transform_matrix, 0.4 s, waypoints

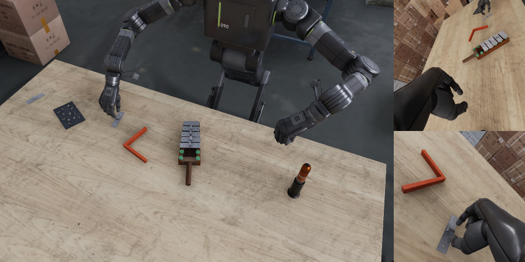R 460 -397 42, 0 0 -100, 99 14 0, 13, tips 15 26 124, 15 63 125, 6 43 74, -10 40 66, -21 39 60. L 473 332 248, 0 0 -100, -50 86 0, 6, tips 15 -31 124, 16 -63 126, 7 -43 74, -10 -41 66, -22 -39 59. Base. Camera 1194 317 1083, -58 -25 -77, -40 92 1
right matrix: -0.143 0.990 -0.002 0.460 0.990 0.143 0.001 -0.397 0.002 -0.002 -1.000 0.042; gripper: 0.013; thumb: 0.015 0.026 0.124; index: 0.015 0.063 0.125; middle: 0.006 0.043 0.074; ring: -0.010 0.040 0.066; little: -0.021 0.039 0.060
left matrix: -0.865 -0.502 -0.005 0.473 -0.502 0.865 -0.002 0.332 0.005 0.000 -1.000 0.248; gripper: 0.006; thumb: 0.015 -0.031 0.124; index: 0.016 -0.063 0.126; middle: 0.007 -0.043 0.074; ring: -0.010 -0.041 0.066; little: -0.022 -0.039 0.059
base: 0.000 0.000 0.000

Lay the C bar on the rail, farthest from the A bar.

right matrix: -0.136 0.991 0.000 0.461 0.991 0.136 -0.004 -0.396 -0.004 0.000 -1.000 0.038; gripper: 0.000; thumb: 0.015 0.030 0.124; index: 0.015 0.064 0.125; middle: 0.006 0.044 0.074; little: -0.021 0.039 0.059
left matrix: -0.865 -0.502 -0.004 0.473 -0.502 0.865 -0.003 0.332 0.005 0.000 -1.000 0.248; gripper: 0.007; index: 0.015 -0.062 0.126; middle: 0.007 -0.043 0.073; little: -0.021 -0.039 0.058
